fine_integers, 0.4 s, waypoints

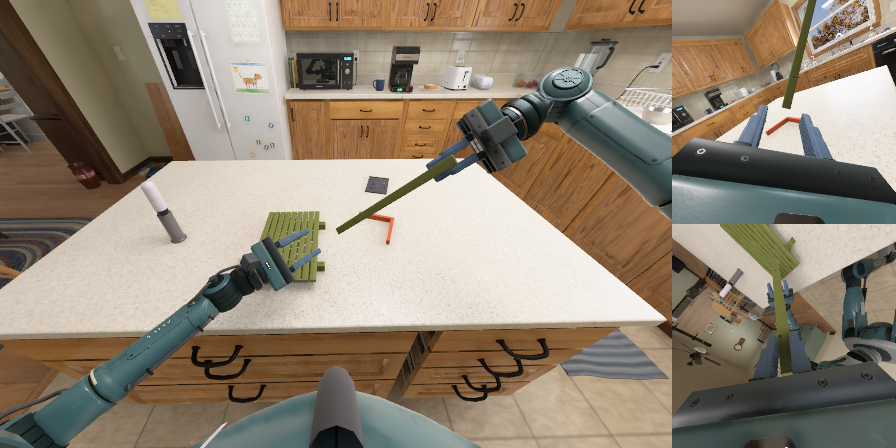R 496 -185 341, -14 83 -55, -56 -52 -64, 17. L 503 63 151, 56 -82 15, -60 -52 -61, 45. Base. Head 0 39. Camera 115 0 521, 78 0 -63, 0 -100 0
49574,-18491,34098,-21177,5623,4979,1654,50263,6303,15101,13095,-13877,21917,4498,0,0,0,13,6786

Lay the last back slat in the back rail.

49582,-18240,34439,-20819,5802,5569,873,50185,5632,14811,12310,-14169,22127,4498,2,-20,0,-12,6786
